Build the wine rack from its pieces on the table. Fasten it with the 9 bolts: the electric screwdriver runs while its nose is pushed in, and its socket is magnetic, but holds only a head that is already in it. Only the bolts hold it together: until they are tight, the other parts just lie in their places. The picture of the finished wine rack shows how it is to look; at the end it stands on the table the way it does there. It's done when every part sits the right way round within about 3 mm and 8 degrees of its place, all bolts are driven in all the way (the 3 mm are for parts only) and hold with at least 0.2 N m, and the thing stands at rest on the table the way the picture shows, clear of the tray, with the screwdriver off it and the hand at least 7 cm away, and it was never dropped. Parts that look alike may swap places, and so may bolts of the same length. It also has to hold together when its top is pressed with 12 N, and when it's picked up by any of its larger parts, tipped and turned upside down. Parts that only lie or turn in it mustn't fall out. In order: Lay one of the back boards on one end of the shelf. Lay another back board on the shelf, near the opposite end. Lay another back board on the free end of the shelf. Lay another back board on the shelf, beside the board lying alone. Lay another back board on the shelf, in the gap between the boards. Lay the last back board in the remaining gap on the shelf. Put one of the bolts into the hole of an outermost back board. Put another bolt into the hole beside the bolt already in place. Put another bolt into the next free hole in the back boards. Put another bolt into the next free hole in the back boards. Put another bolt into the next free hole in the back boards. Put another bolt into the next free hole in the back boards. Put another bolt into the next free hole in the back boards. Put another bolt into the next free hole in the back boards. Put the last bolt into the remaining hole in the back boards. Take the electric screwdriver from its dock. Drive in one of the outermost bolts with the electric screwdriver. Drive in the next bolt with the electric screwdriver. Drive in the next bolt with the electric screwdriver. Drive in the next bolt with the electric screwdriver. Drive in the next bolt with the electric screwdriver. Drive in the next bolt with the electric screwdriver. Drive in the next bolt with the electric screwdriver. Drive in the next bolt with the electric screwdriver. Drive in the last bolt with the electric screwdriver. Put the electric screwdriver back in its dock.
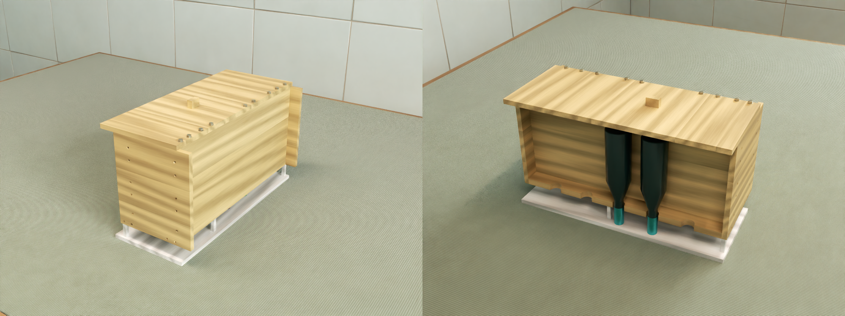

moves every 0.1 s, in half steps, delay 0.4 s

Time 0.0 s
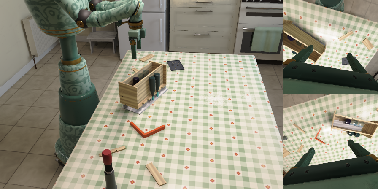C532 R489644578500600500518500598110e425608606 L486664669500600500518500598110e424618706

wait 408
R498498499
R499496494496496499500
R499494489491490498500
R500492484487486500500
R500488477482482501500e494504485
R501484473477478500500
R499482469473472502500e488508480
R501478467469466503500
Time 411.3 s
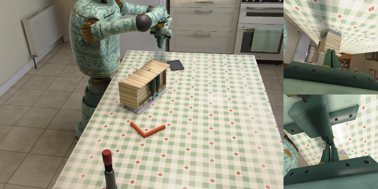C532 R522686696500600500596500472005e497623629 L522690698477557421596500472002e509663809

hold
hold
L498500499500500500518
hold
hold
L499498502
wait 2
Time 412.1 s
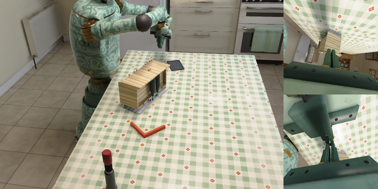C532 R522686696500600500596500472005e497623629 L522690698477557421596500472020e508663809

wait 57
R498496496 L502500504
R494482485 L505508522
R487472469 L513516538503498502500
R477478438 L520530542515492507500
R470490412 L527544534530484511500
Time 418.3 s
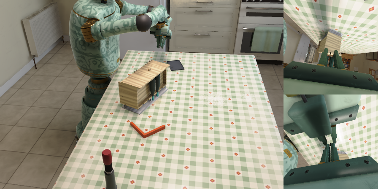C532 R522686696500600500596500472005e497623628 L523690698477557421596500472020e508663809

R465496400 L531556522547472517500
R462498400 L532562521561464526500
R459498404 L534564522570460528500
R457500407 L537566522571458526500
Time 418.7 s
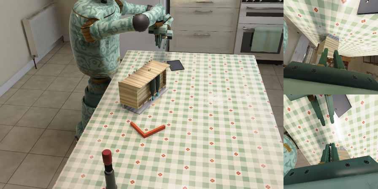C532 R517682684500600500596500472005e491620616 L527696706479564426597507478020e507662812

R455500405 L539568521570454518500
R452500406 L538564520568452508500
R450500406 L531552519560456502500
R450502406 L523542516551462500500
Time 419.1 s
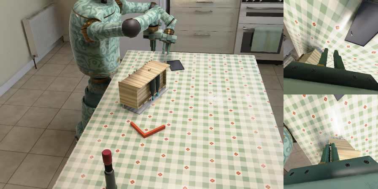C532 R509681663501600500596500472005e478620597 L535711711481589459595528516020e516654799

R448500408 L517538514544468499500
R444500409 L513536510535474497500
R443500411 L506528505525482497500
R443500411 L500516503515488497500
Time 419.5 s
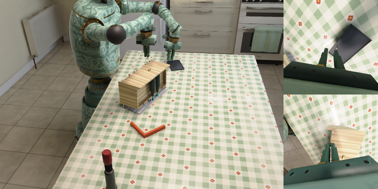C532 R498682643500600501596500472005e459623581 L542723715484599496582515556020e523649781

R442500413 L499508502508494496500
R441500414 L499502502504498498500
R445502418
R452502429
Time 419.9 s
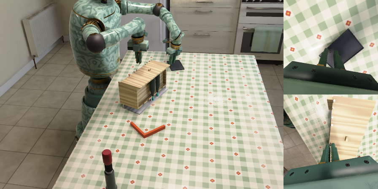C532 R486682623501600501596500472005e435629572 L544729716485598513572501569020e524649770

R464506448
R475510467
R488512483
R497512495
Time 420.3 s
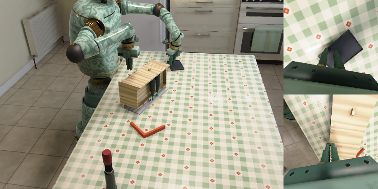C532 R474682607501600501596500472005e412641571 L544730716486598515571500570020e524649769

hold
hold
hold
hold
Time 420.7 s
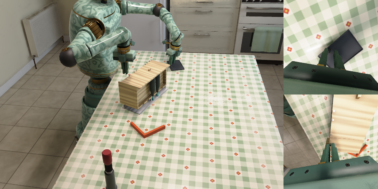C532 R471685602500600500596500472005e407644572 L544730716486598515571500570020e524649769

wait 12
L500500497497496498494
L499504494493488492500e500494510
L501510493490480487494
L502512488487472484500
L502514488485472483494
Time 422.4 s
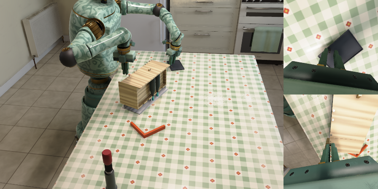C532 R471685602500600500596500472005e407644572 L544730716486598514571500571014e524649770

L502510491488478486500
L501506496493484489500
L498506499497492495500
L500506500
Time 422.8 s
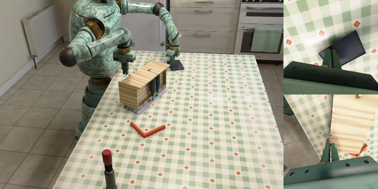C532 R471685602500600500596500472005e407644572 L544732714495600504557500582000e523649774

L502506501
L502504504
L504502508
L507502511
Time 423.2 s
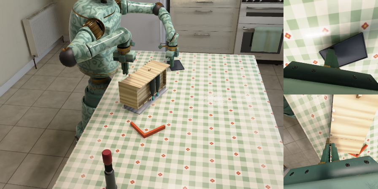C532 R471685602500600500596500472005e407644572 L544734713500600500550500586000e523649776

L507502511
L506502512
L506502512
L506502512
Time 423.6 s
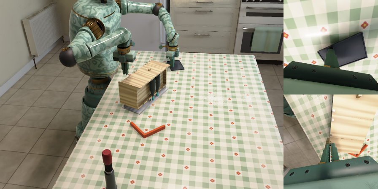C532 R471685602500600500596500472005e407644572 L546734714500600500551500586000e523649777

L506502512
L504502514
L503500512
L501498511
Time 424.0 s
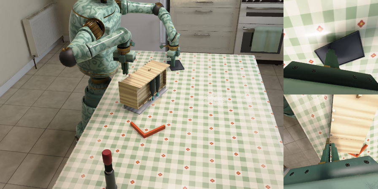C532 R471685602500600500596500472005e407644572 L547734717500600500551500586000e523650778

L501496506
L499494502500498503514
L497492500503492510507
L496490499508486516511
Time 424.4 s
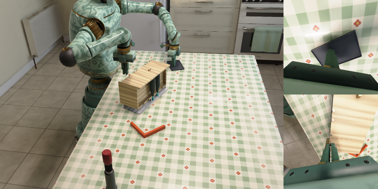C532 R471685602500600500596500472005e407644572 L548734719500600500550500586000e522649780

L494488498511478524500
L493486497512476530509
L493486497510478529500
L493488497510480523500
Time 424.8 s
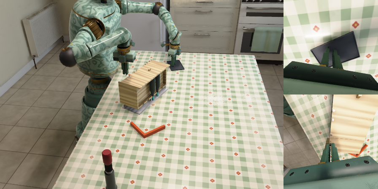C532 R471685602500600500596500472005e407644572 L547733719493600502546501589011e523649778

L494492498508484516500
L496494499504490511500
L497496500502496507500
hold
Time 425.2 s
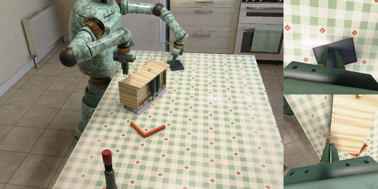C532 R471685602500600500596500472005e407644572 L546730719473596508529501596020e524649770

hold
hold
hold
hold
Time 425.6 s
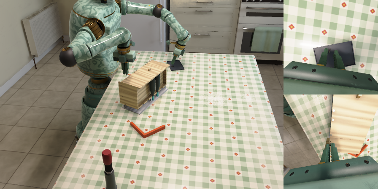C532 R471685602500600500596500472005e407644572 L546729718467594508525500597020e524650767

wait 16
L500500500500500500489
R499504502 L494508501500502500500
R500512503 L488520503500504500500
R502514501 L488522503
R500512500 L492518501
R498508499 L494512501
